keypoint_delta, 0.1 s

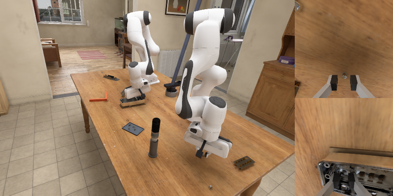R -27 588 1153, 18 98 10, -87 20 -45, 16. L 303 576 591, 0 100 0, -83 0 55, 23. Camera 630, 3 45 89, 100 -6 0

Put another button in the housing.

R500482500500500500500500500 L500500500
